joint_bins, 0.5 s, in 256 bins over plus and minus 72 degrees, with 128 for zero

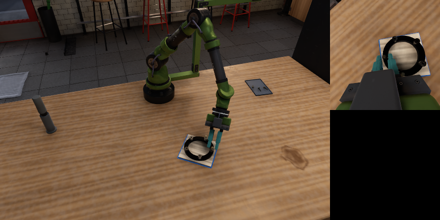R joints -46 37 -19 112 -68 35 112, 450 115 40, 52 -38 -77, -59 -81 0, 20. Camera 1023 -227 782, -74 19 -65, 26 96 -2

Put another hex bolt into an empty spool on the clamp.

126 121 130 130 130 135 121 45
